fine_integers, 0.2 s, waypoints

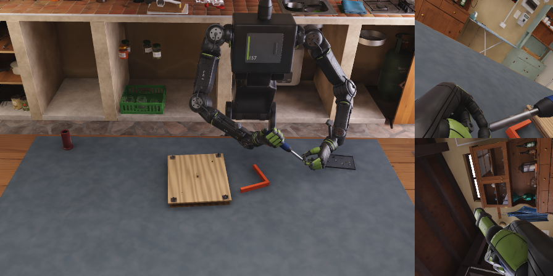R 488 46 272, 6 66 75, 99 -10 1, 0, tips 65 95 80, 22 45 72, 5 44 73, -11 41 73, -29 45 71. L 477 154 80, 11 -94 -33, -99 -10 -4, 0, tips 18 -39 106, 19 -52 108, 6 -43 71, -9 -40 63, -21 -39 57. Base. Camera 1916 -252 1201, -82 0 -57, 0 100 1
48812,4620,27232,-5929,-5474,-15989,0,6544,9498,7993,2222,4483,7189,488,4391,7324,-1136,4089,7282,-2895,4490,7084,47696,15375,7969,15240,-14222,11313,0,1769,-3918,10597,1902,-5219,10795,607,-4318,7130,-948,-4020,6330,-2138,-3948,5735,0,0,0

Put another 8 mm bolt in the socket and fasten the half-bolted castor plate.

48747,4594,27409,-5883,-5356,-15993,0,6439,9541,7930,2231,4515,6815,493,4435,6835,-1154,4144,6821,-2899,4492,6995,47657,15450,8132,15340,-14256,11761,0,1792,-4050,10537,1935,-5105,10699,581,-4343,7082,-950,-4020,6333,-2119,-3948,5747,-8,-2,0
